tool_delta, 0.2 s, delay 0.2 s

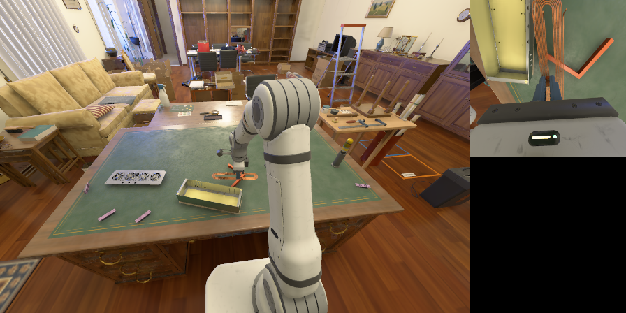R 18 599 530, 0 100 0, 2 0 100, 7. Base. Camera 709, 0 66 75, 100 0 0

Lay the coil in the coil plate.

R581446500500501514493 B500500500
